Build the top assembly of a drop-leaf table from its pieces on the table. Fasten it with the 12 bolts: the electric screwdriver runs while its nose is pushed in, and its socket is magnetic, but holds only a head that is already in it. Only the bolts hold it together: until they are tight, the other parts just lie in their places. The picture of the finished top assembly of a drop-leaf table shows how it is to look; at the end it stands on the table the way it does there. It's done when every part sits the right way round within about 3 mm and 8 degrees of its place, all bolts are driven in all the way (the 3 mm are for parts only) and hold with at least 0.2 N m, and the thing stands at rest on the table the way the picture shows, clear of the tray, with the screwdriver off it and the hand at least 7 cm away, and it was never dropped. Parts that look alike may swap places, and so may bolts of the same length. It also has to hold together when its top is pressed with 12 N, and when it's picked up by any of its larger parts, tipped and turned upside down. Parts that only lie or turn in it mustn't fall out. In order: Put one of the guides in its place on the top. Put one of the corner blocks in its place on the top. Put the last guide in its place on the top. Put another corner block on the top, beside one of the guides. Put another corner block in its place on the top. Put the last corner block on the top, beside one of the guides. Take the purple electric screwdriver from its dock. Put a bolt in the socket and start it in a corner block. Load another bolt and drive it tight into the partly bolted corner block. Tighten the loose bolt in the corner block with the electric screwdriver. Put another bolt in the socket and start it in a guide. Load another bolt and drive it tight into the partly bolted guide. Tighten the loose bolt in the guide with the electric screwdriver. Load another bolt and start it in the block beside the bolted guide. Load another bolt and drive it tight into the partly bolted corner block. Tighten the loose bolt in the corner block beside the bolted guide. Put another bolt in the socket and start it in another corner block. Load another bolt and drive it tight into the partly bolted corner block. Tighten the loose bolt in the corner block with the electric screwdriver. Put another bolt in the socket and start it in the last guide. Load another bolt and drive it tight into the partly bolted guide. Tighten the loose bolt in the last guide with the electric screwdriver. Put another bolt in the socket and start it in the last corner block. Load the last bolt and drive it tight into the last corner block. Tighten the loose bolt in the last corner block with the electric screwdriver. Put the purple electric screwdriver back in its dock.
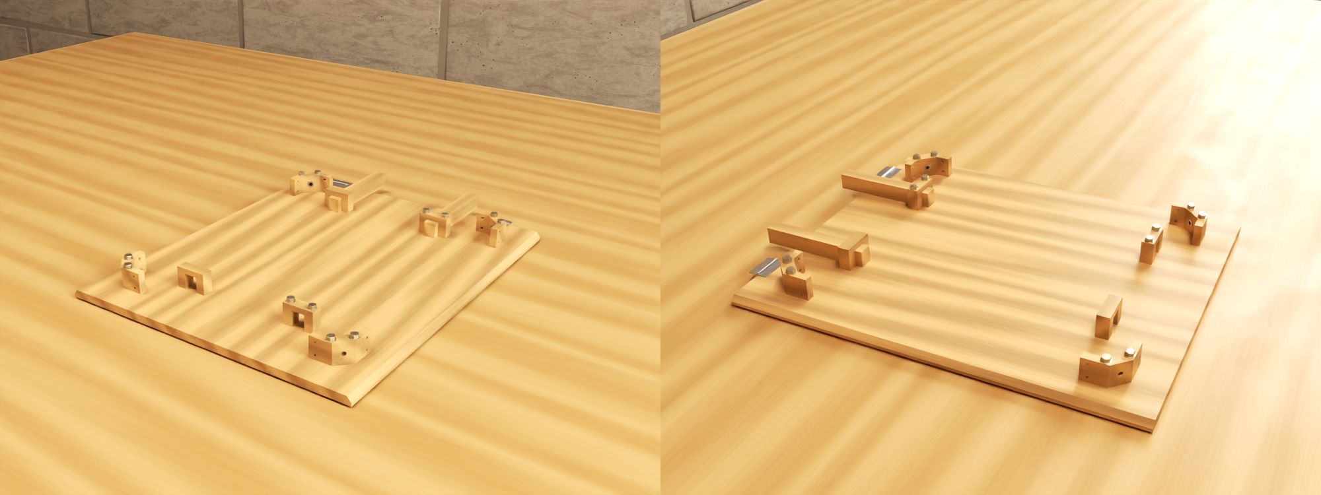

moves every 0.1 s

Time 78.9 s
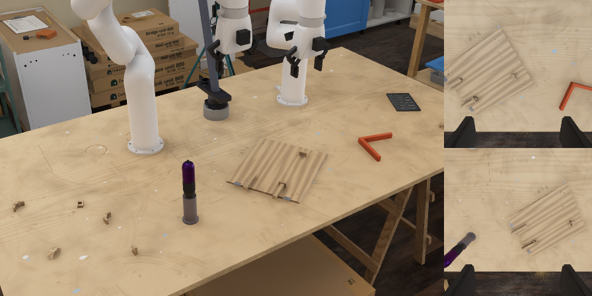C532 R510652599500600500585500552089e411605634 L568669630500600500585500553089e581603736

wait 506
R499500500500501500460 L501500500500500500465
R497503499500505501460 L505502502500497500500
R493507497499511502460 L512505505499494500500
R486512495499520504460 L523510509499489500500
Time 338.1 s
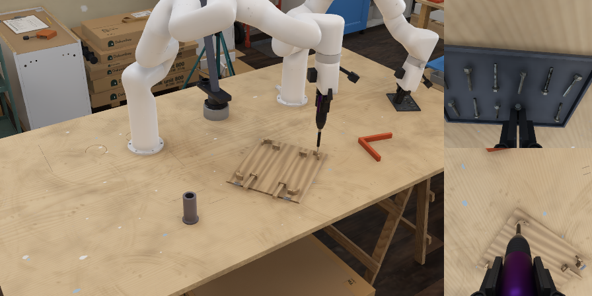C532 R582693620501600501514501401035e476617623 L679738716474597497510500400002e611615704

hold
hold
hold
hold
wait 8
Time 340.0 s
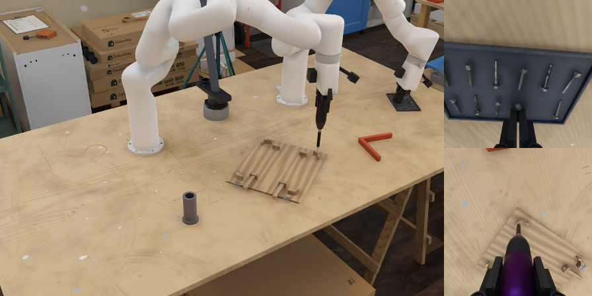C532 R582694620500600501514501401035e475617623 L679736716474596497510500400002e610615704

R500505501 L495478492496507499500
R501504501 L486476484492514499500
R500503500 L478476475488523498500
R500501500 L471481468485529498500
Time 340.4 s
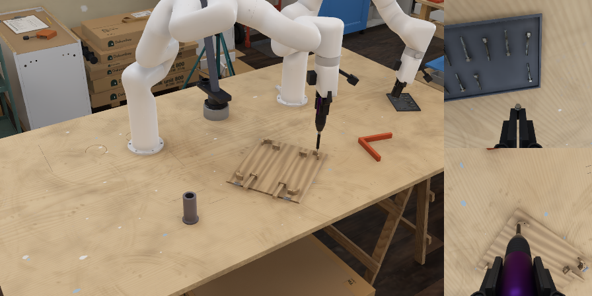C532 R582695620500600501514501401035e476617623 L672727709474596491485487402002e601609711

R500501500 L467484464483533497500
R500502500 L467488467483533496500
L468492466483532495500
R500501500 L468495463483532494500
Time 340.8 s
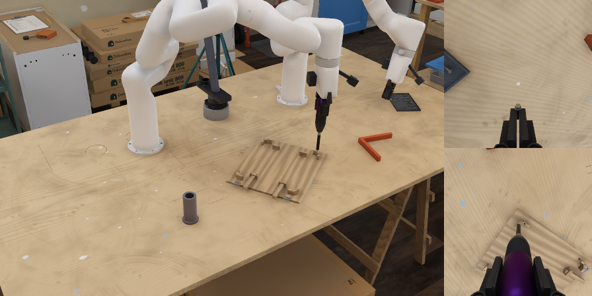C532 R582696620500600501514501401035e476617623 L658723694473594480442468425002e590604720

R500502500 L469497465482531493500
R499503501 L469499465482531492500
R498505501 L470500465483531490500
R498506500 L469500464483531489500
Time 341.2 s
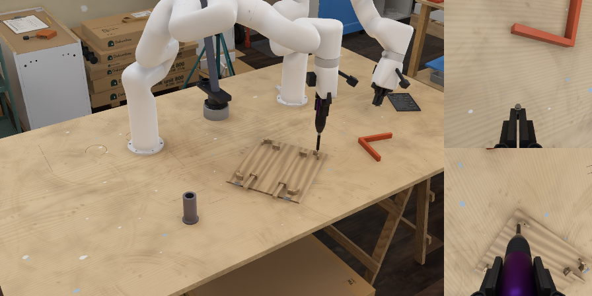C532 R582697621501600500514500401035e476617623 L645722680473591469413463468002e583602727

R498506500 L469500464482530489500
R499506500 L468499465482530488500
L468498466482530487500
L470498467483528486500
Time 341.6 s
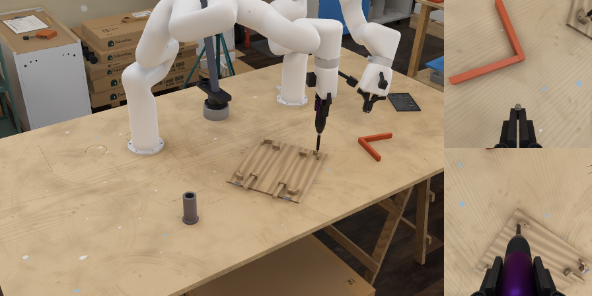C532 R582697621501600500514500401035e476617623 L632722665473587458404478517002e578602731

R499506500 L472499468484526486500
R500506500 L475499472486522488500e501501509
L481499480490516491500
R499505501 L489499488493509494500
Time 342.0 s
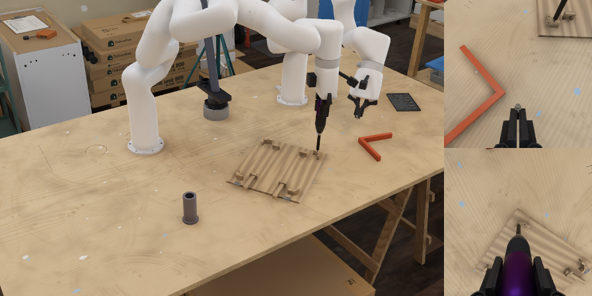C532 R582697620501600501514500401035e476617623 L622721655473583451411497545002e578602735

L495500494496504497500
R498505500
hold
R498505499
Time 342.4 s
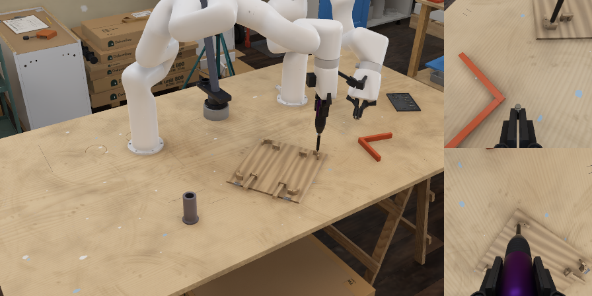C532 R582697620501600501514501401035e476617623 L622721655473582450412500547002e578602735

hold
R498504499
R499504499
R499505499
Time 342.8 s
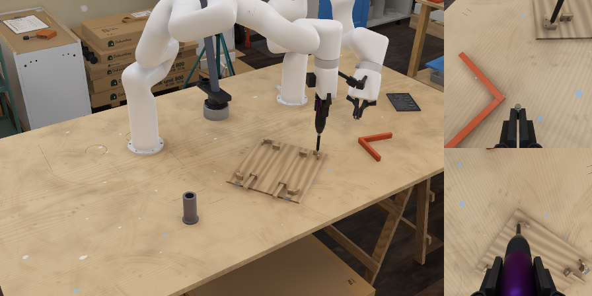C532 R582697620501600501514501401035e475617623 L622721655473582449412500547002e578602735

hold
R499504500
hold
hold
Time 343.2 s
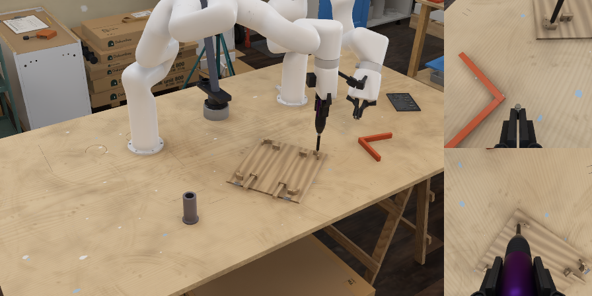C532 R582697620501600501514501401035e476617622 L622721655473582449412500547002e578602735

hold
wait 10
R499505500
hold
R498506500
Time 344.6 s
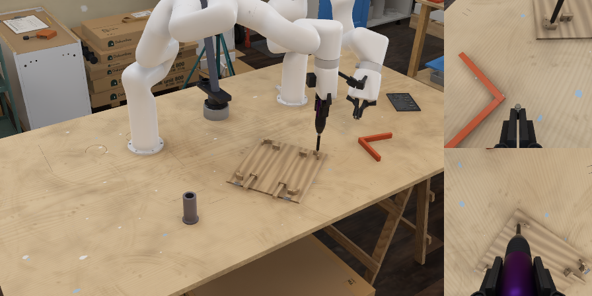C532 R582697620501600501514501401035e476617623 L622721655473582449412500547002e578602735

hold
hold
R499505500
hold
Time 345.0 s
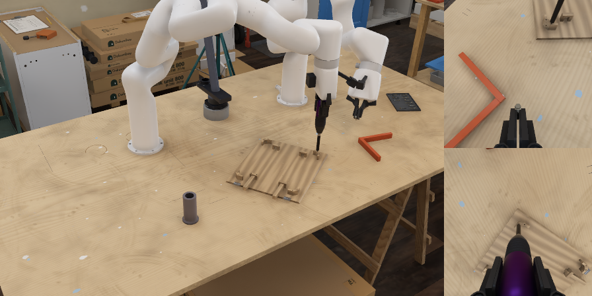C532 R582697620501600501514501401035e476617623 L622721655473582449412500547002e578602735

hold
hold
hold
R499504500
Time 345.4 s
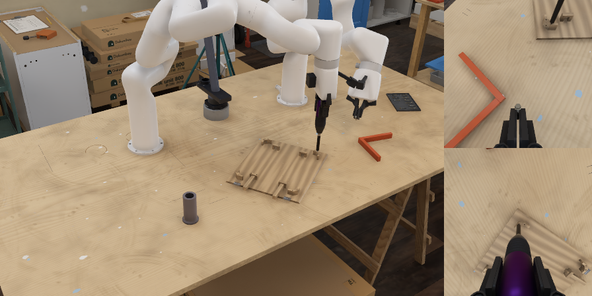C532 R582698620501600501514501401035e476617623 L622721655473582449412500547002e578602735

R499502500
R499501500
R500501500
R500501500
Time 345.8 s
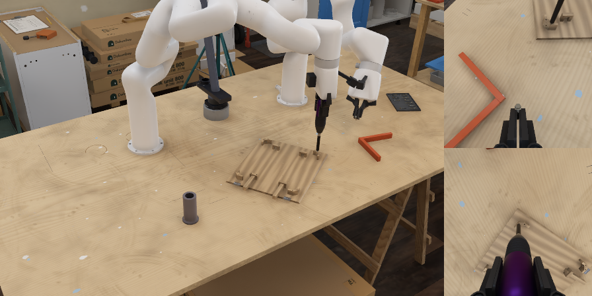C532 R582697620501600501514501401035e476617623 L622721655473582449412500547002e578602735

hold
hold
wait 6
R498501496503500499500
R495501491506500497500
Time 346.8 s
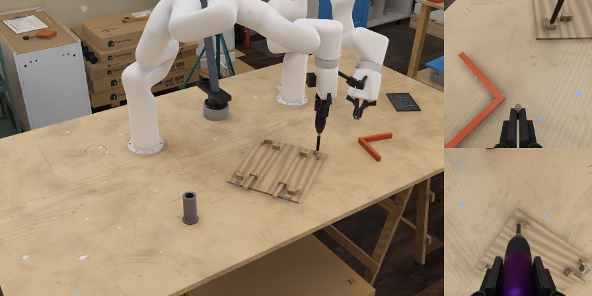C532 R581697620501600502514501401035e475617622 L622721655473582449412500547002e578602735

R492502485510500495500
R491503482513500494500
R490504479515500493500
R490505480514500493500
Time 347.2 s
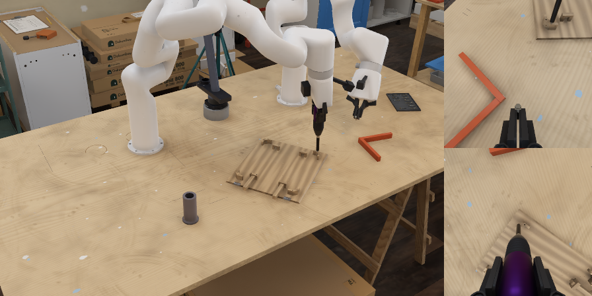C532 R578698613511597520515518403035e468614617 L622721655473582449412500547002e578602735

R491505483512500493500
R492505485510500494500
R494504489507500496500
R497502494504500498500
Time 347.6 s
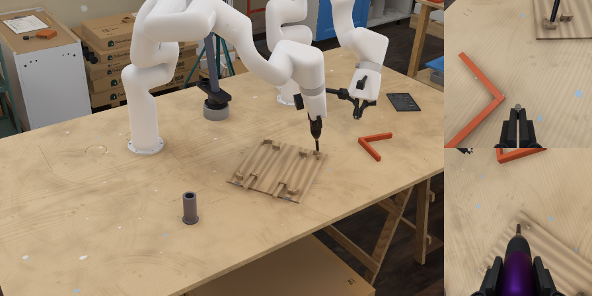C532 R574700607520591536517533407035e464614613 L622721655473582449412500547002e578602735

R499500497
R499498498
R500496499
R500494500
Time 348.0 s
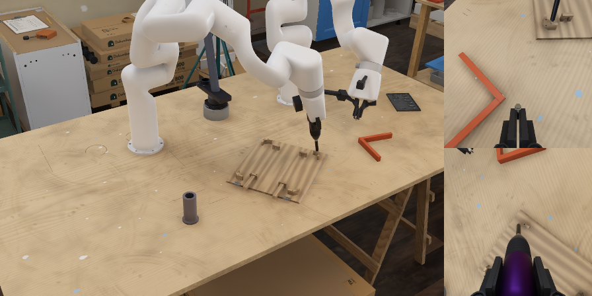C532 R574700606520591536517533407035e463614612 L622721655473582450412500547002e578602735

R501494501
hold
hold
R500499500
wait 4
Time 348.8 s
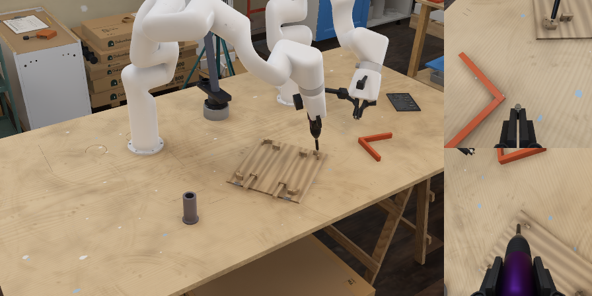C532 R574699606520591536517533407035e463613613 L622721655473582450412500547002e578602735

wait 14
R500497500 L498499499
R500493500 L494497495
R500487497501501500500 L488495489
R498481491504504500500 L481493479
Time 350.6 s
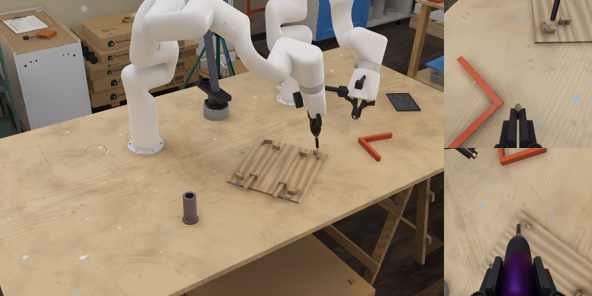C532 R574696606520591537517534407035e463613613 L619720652473582449412500547002e578602736

R496476483507507501500 L474492471
R494474474510510501500 L467492466
R493476470513512502500 L465495465
R493481469513512503500 L465499464
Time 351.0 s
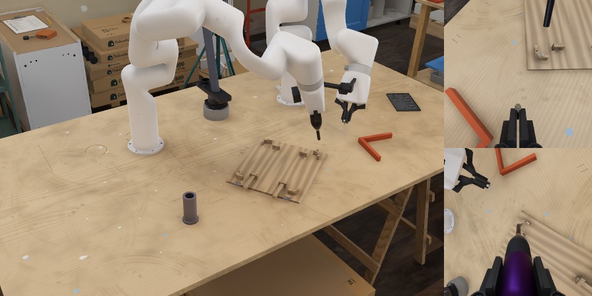C532 R572687597524586545504545411035e460613611 L606717639473582450412500547002e577602735

R496486476511509502500 L466502465
R500496490506505501500 L465505465
R501505499 L466508465
L471512469500500500500
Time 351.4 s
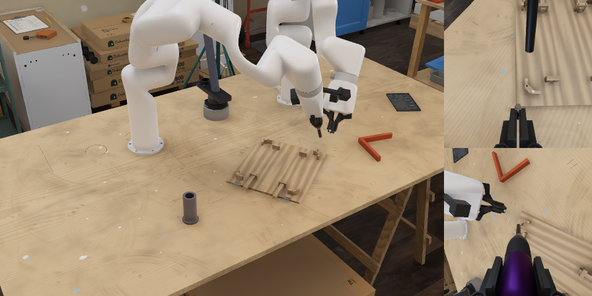C532 R571685591527582551495554416035e460615607 L592719625473582450412500547002e577602723

R501500500 L477510474
L485503483
L494496490
hold
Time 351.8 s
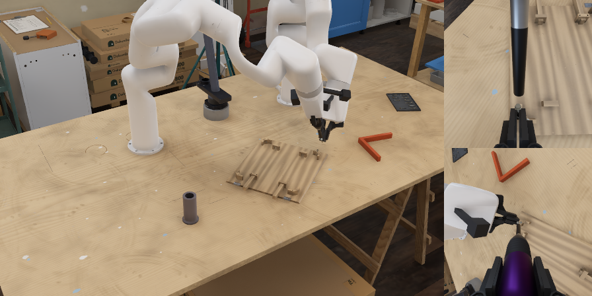C532 R571685591527582551495554416035e460615607 L585721617473582450412500547002e576603715

L500499499
R500499500501500500500
hold
hold
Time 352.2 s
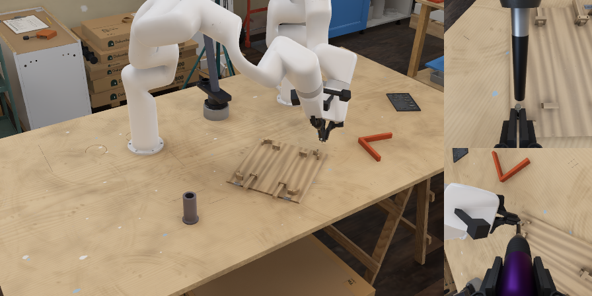C532 R571685591527581552495554416035e461615607 L585721617473582450412500547002e576603715

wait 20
L499499499
L498497498
L497495497
L498496498
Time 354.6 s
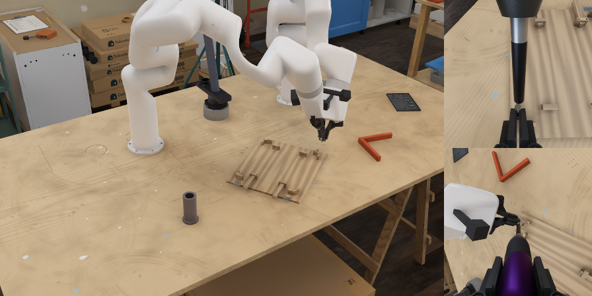C532 R571685591527581552495554416035e461615607 L584720616473582450412500547002e576602715

L498496498
hold
L499498499
L500499500
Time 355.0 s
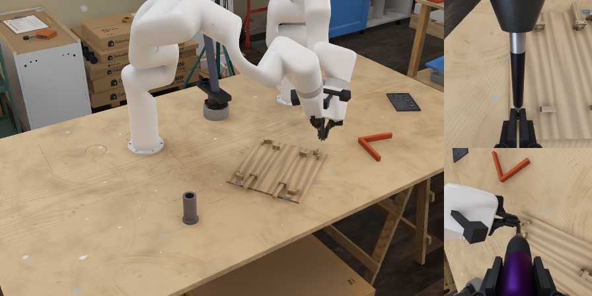C532 R571685591527581552495554416035e461615607 L584719616473582450412500547002e576602716

L500498499
hold
L500499499
hold
L499498499
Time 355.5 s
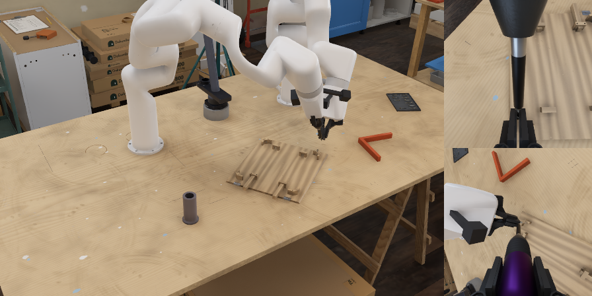C532 R571685591527581552495554416035e461615607 L584718615473582450412500547002e576602716

hold
L500498499
L500497499
hold
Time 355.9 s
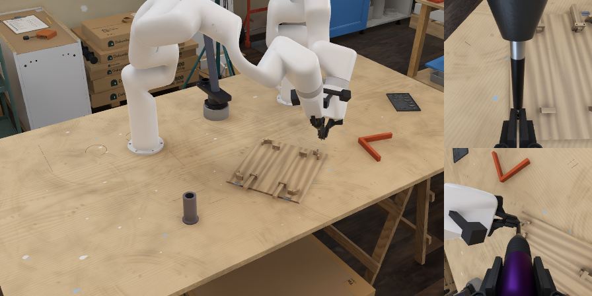C532 R571685591527581552495555416035e461615607 L584718615473582450412500547002e576602717

hold
R500501501 L499499499
hold
hold
L500498499
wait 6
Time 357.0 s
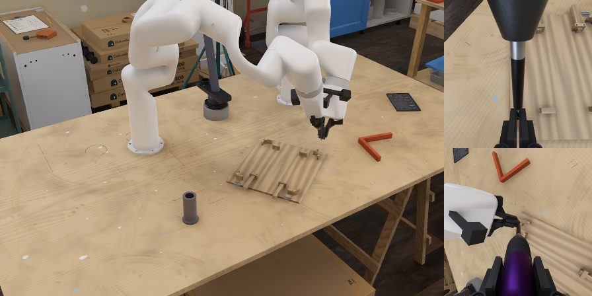C532 R571684591527581552495554416035e461615607 L583717615473582450412500547002e576602717

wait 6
R500501501501502501500
R500501501503508505500
R500500501505514509500
R500500502506519512500
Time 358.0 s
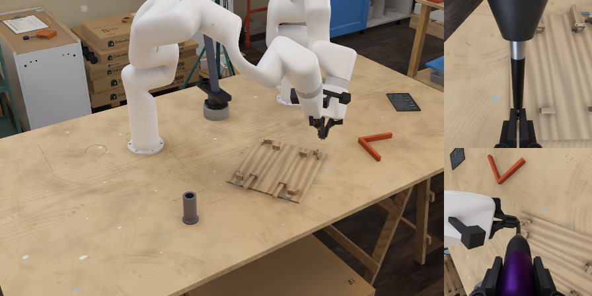C532 R571684591527581552483557420035e461615607 L583717615473582450412500547002e576602717

R500500502507521513500
R500501501507522514500
R500501501507522514500
R500501501507521514500
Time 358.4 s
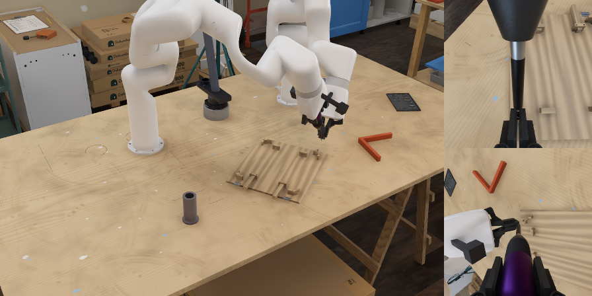C532 R571684591528581551449558436035e461614609 L583717615473582450412500547002e576602717

R500501501507522514500
R500501501508522514500
R500501501507521513500
R500501501507520513500
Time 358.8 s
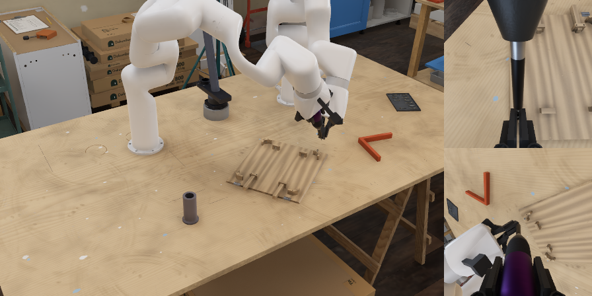C532 R571685591528581551423551462035e462614610 L583717615473582450412500547002e576602717

R500501501506519513500
R500501501506518511500
R500501501504512508500
R500500500501501501500
